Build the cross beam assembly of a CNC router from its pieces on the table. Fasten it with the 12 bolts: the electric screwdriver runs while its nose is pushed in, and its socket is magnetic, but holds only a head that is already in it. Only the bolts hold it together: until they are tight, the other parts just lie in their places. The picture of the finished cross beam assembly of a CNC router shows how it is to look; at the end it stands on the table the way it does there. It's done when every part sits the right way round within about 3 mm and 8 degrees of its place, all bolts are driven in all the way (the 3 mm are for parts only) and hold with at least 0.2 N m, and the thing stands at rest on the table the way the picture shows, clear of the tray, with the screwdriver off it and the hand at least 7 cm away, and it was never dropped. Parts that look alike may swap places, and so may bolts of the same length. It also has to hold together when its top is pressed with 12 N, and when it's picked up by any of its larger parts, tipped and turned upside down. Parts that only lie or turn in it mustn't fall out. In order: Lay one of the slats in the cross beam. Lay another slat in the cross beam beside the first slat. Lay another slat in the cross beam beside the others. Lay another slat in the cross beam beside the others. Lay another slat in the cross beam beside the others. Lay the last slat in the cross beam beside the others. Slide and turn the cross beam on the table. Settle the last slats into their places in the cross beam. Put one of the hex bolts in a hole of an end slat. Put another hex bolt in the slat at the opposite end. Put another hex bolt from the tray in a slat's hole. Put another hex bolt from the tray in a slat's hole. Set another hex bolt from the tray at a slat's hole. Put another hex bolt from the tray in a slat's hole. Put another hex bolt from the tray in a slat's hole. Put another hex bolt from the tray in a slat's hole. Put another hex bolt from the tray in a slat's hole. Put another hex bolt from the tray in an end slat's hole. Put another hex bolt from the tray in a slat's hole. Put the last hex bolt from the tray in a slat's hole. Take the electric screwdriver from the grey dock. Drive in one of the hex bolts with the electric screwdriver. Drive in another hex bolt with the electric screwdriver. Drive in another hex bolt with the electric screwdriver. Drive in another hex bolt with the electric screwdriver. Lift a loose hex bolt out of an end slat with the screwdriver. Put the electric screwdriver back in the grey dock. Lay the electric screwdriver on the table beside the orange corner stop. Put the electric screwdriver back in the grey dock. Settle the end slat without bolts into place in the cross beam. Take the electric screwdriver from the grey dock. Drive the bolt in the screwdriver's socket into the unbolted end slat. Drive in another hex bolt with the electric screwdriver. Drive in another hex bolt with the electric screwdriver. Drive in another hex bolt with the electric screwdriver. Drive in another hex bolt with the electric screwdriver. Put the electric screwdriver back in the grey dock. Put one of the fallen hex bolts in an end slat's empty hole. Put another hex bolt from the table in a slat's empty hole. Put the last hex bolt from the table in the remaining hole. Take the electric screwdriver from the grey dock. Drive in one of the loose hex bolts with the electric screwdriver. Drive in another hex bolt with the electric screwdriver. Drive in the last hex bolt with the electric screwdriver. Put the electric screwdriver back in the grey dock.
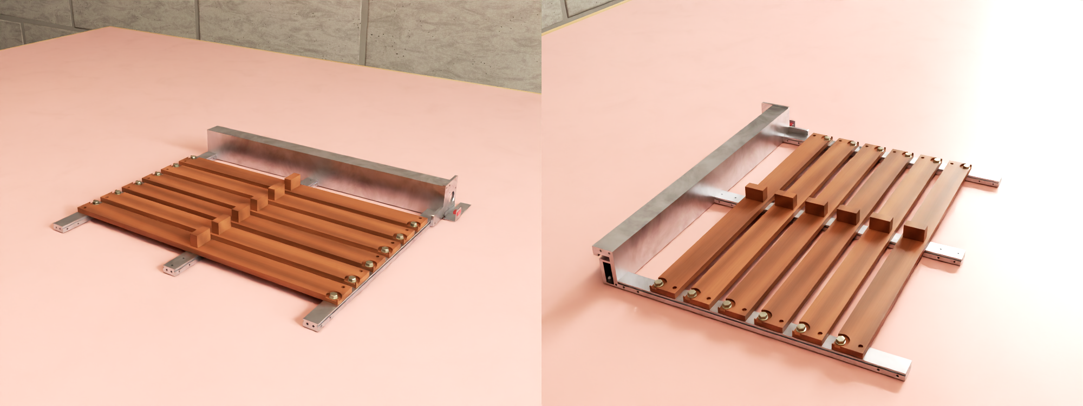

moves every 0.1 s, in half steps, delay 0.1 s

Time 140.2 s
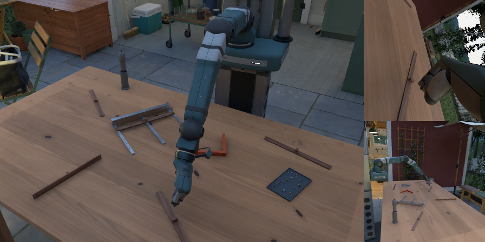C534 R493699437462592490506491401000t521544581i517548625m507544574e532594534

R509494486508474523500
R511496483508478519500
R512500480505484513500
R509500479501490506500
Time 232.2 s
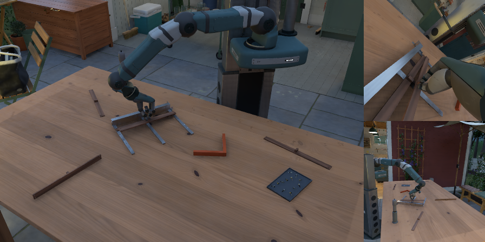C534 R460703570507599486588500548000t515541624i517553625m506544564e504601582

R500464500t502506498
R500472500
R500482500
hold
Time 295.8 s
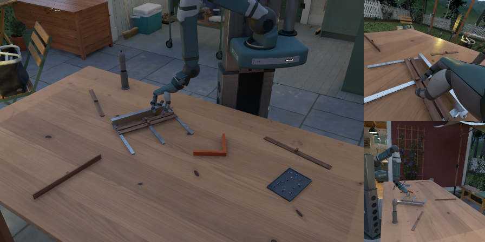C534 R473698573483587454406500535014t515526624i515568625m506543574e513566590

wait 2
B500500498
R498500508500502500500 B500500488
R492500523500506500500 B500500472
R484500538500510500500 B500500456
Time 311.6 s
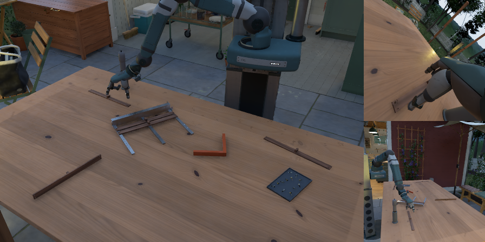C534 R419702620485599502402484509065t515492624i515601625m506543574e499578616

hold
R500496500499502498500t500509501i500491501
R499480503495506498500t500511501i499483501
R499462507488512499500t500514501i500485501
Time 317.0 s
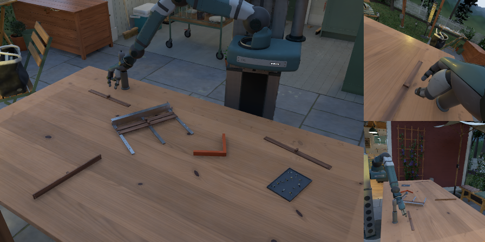C534 R409701643479594473422500562013t515527625i516567625m507543574e499585628

R479518470500494500500
R478524468501494502500
R481526474
R489530483500498500500
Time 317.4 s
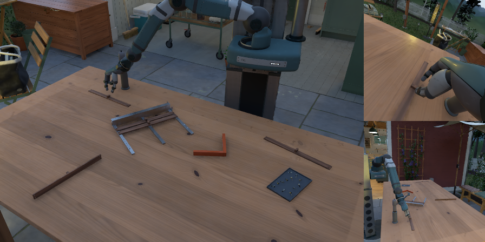C534 R405705637480594473419500559011t515528625i516566625m507543574e497590625

R493526492
R497520499
R500512500
hold
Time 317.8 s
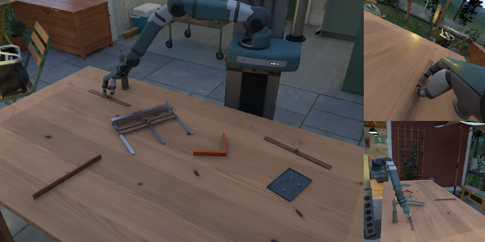C534 R403710635480594472419500558011t515528625i516566625m507543574e496596624

Rt500506499i500496500
hold
Rt500506500i500495500
Rt500504500i500495500
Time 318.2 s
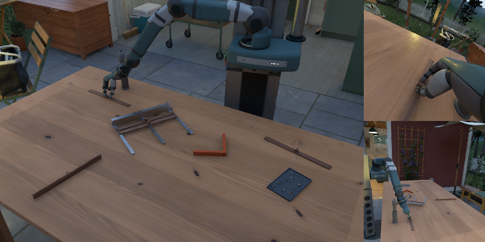C534 R403711635480594472419500558006t515532624i516563625m507543574e496596624

Rt499504500i500495500
Rt499505500i500495500
Rt500505500i501495500
Rt499500500i501494500
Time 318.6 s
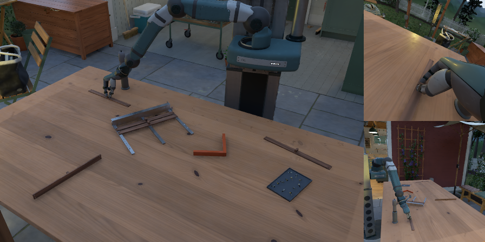C534 R403710635480594472419500558000t515536625i516557626m507543574e496596624

Rt500504499i501497499
Rt500508497i501493497m500500498
Rt500511496i501492496m500500497
Rm500500497
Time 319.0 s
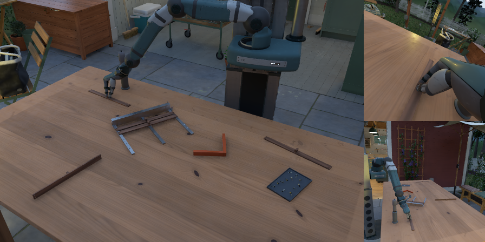C534 R403710635480594472419500558000t515536625i516554626m507543574e496596624

Rt500510497m500500497
Rm500500497
Rt501508498m500500497
Rm500500497
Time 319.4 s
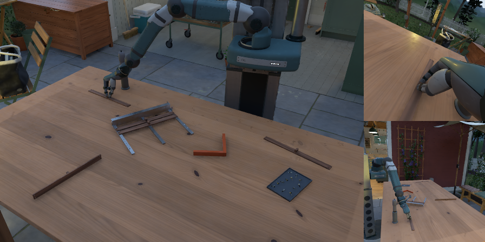C534 R403711635480594472419500558000t515538624i516556626m507543570e496596624

Rm500500497
Rm500500497
Rm500500497
hold
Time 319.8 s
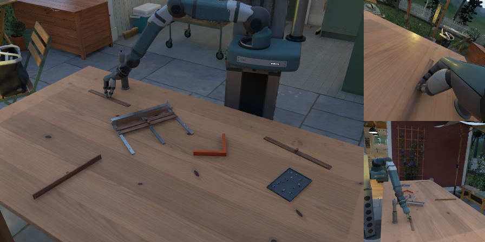C534 R403711635480594472419500558000t515537624i516556626m507544566e496596624

Rm500501498
R500500500
R500496500m500501499
R500492500
R500486500
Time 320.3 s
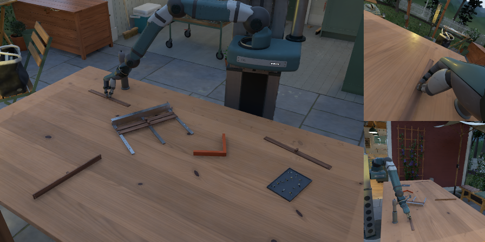C534 R403710635480594472419500558000t515538624i516556626m507545563e496596624

R500478500
R500472500
R502466499500500500500
R499462498
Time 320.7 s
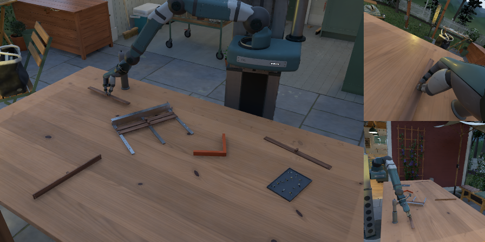C534 R403706635480594472419500558000t515538624i516556626m507545563e497592624

R500464500
R500468500
R502476499
R502486499
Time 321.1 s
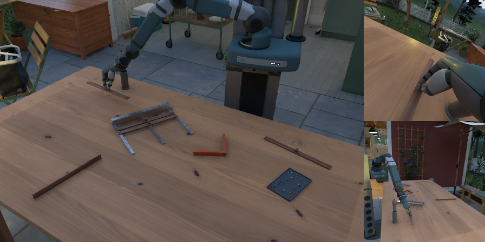C534 R403698635479594472419500558000t515538624i516556626m507545563e498586624

R500492500
hold
hold
hold
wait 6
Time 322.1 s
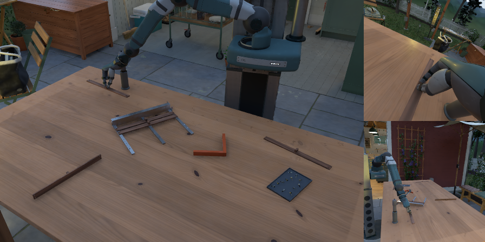C534 R404696635480594472419500558000t515538624i516556626m507545563e499584624

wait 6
R500498500
R501482497
R501460493500498500500
R502450470500494500500
R500452441500490500500
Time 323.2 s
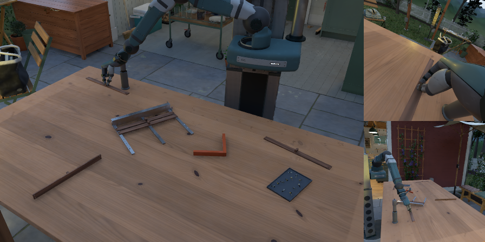C534 R404691634480594472418499558000t515538624i516556626m507545563e500581623

R498468417500486500500
R498488403500484500500
R501498397499484498500
R504502393499482498500
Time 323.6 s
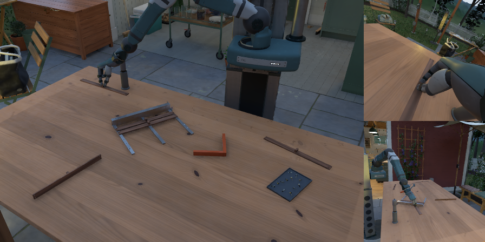C534 R404686616483594470413499549000t515537624i516556626m507545563e501574616

R510502392500482500500
R516502394500482500500
R518498395500482500500
R523498395500482500500
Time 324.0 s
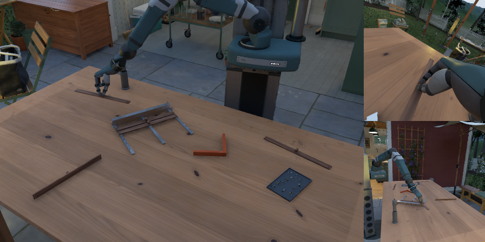C534 R406686593487594469407500537000t515537625i516556626m507545563e501573606

R525498394500484500500
R528498396500484500500
R533498396500482500500
R534500398500482500500
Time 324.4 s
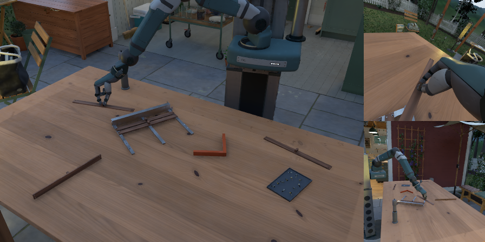C534 R412686571491594468403499524000t515537625i516556626m507545563e503571596

R536502399499482498500
R540502401499482498500
R545500403500482500500
R548498404500482500500
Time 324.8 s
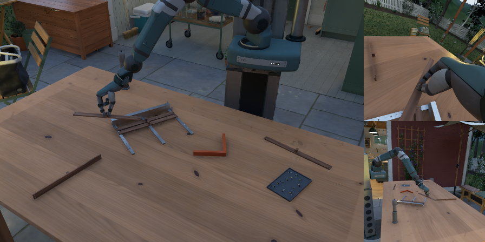C534 R420686550496594467401500511000t515537625i516556626m507545563e505570586

R553498404500482500500
R554498407500482500500
R556498411500482500500
R559500411500482500500
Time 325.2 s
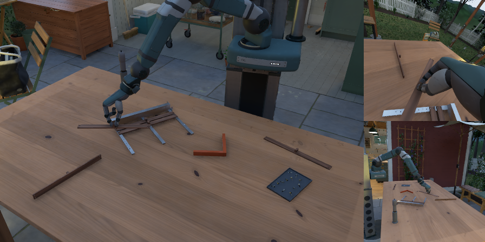C534 R432685530501594467400500497000t515537625i516556626m507545563e510569576

R562500412500482500500t502508497
R564500413499482498500
R569500417499482498500
R574500422500482500500t501508498
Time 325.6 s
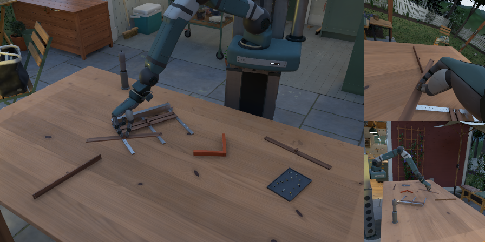C534 R445686512505594468401500483000t516537624i516556625m507545563e515568568

R576498423500480500500
R578498422500480500500
R582498424500482500500
R582498429499482498500
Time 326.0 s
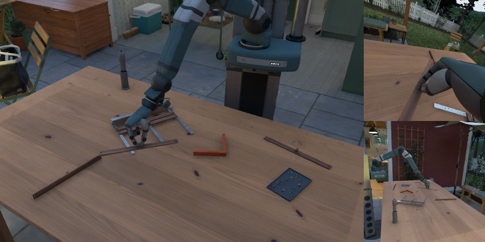C534 R464685494510595469405500468000t516537625i516555625m507545563e524566558

R585498434500482500500
R588500439500480500500
R593500441502480499500
R594498443502482499500
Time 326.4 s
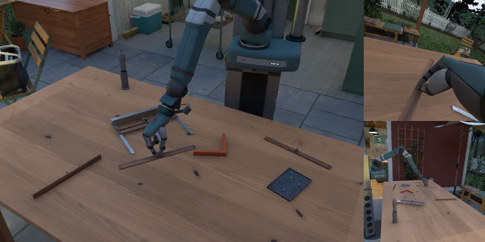C534 R483685481515595472411500454000t516537625i516555625m507545563e532565551

R595496444500482500500
R597498448500480500500
R601498452500480500500
R602498457500480500500
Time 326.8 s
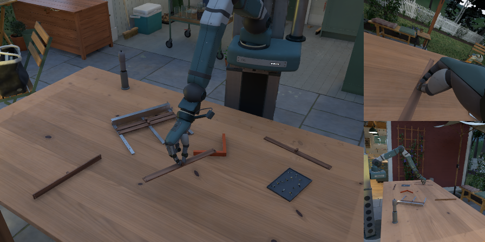C534 R501685471518595474418500443000t516537625i516555625m507545563e538564547

R599500465500482500500
R598504467500482500500
R601504468500480500500
R603502472500480500500
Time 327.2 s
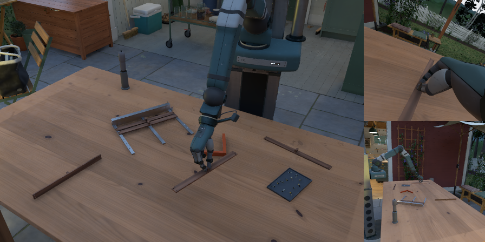C534 R522685464522595477427500432000t516537625i516555625m507545563e548563542

R605500475500482500500
R606498482502482499500
R608498485502480499500
R610500489500480500500
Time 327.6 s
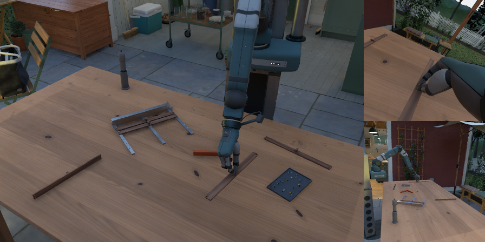C534 R544685459525595481438501422000t516537625i516555625m507545563e558562539

R609502491500480500500
R608500494500480500500
R606498499500480500500
R608498506500480500500
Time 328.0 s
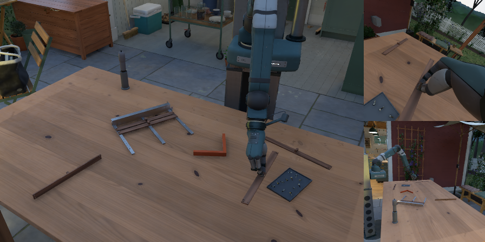C534 R567685458527595485450500413000t516537625i516555625m507545563e569561537

R609500507500480500500
R608500510500480500500
R608502515502480499500
R608502519502480499500
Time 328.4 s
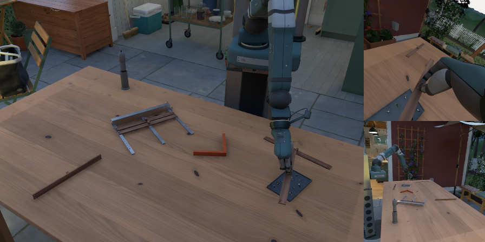C534 R592686460529595490466501406000t516537625i516555625m507545563e582560537

R606500525500480500500
R605498530500480500500
R603498535500480500500
R601498541500480500500
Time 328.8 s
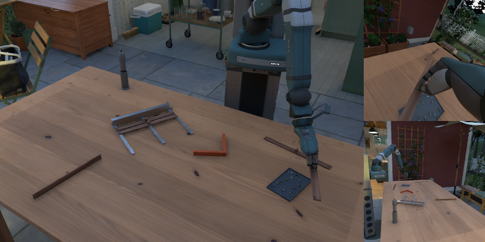C534 R612686466530595495479501402000t516537625i516555625m507545563e590559539

R601498543500478500500
R602500545500478500500
R599500549502480499500
R597500554502480499500
